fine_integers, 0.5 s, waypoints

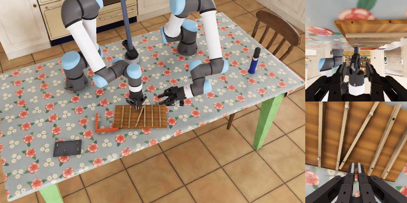R 452 -151 803, 1 0 -100, -18 -98 0, 6. L 512 -17 853, -39 -84 -37, 90 -43 1, 48. Camera 1603 -565 2151, -62 28 -73, 42 91 -1
45165,-15142,80259,31277,-2788,183,573,51156,-1671,85262,18585,11747,-12489,4779

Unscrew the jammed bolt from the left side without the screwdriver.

45151,-15181,80250,31283,-2796,168,1576,51162,-1643,85268,18582,11774,-12477,4779
